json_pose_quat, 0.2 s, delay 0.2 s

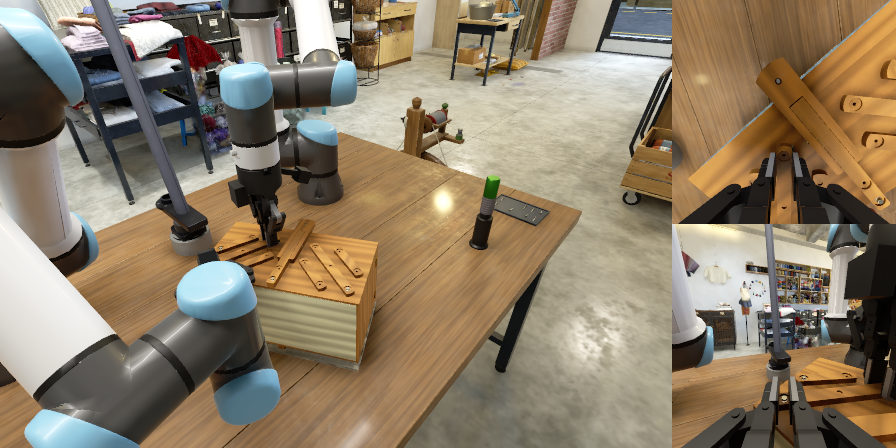R 333 -102 189, -93 36 -3, 36 93 1, 10. L 343 21 197, 0 0 -100, 98 -22 0, 15. Camera 854 -306 619, -58 58 -57, 72 70 -3
{"right": {"position": [0.333, -0.102, 0.189], "rotation": [0.683, -0.128, -0.707, -0.128], "gripper": 0.010}, "left": {"position": [0.343, 0.021, 0.197], "rotation": [0.000, -0.781, -0.625, 0.001], "gripper": 0.015}}

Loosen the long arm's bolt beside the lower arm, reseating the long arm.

{"right": {"position": [0.333, -0.102, 0.187], "rotation": [0.686, -0.131, -0.704, -0.129], "gripper": 0.019}, "left": {"position": [0.343, 0.021, 0.196], "rotation": [0.000, -0.781, -0.624, 0.001], "gripper": 0.000}}
